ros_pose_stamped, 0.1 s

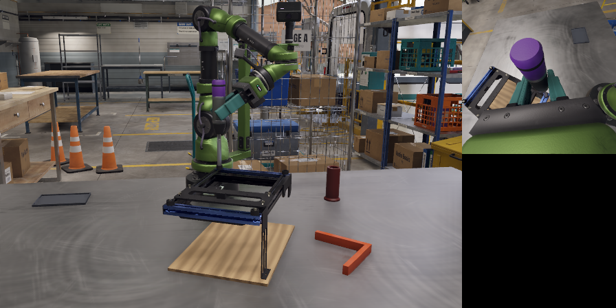R 176 -187 285, -48 -67 -57, -80 59 -3, 35. Camera 859 -1052 431, -58 78 -22, 80 60 0
pose: {position: {x: 0.1760, y: -0.1871, z: 0.2846}, orientation: {x: 0.393, y: -0.794, z: 0.220, w: 0.408}}
gripper: {position: 0.0346}

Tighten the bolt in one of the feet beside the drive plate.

pose: {position: {x: 0.1765, y: -0.1868, z: 0.2906}, orientation: {x: 0.395, y: -0.794, z: 0.217, w: 0.409}}
gripper: {position: 0.0003}
